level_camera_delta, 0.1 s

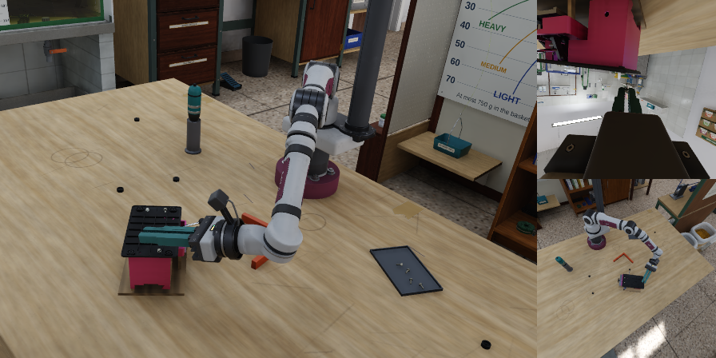R -160 564 768, -94 23 27, -27 3 -96, 6. Camera 699, 5 49 87, 100 -9 0

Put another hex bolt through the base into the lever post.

R491512499498502503494
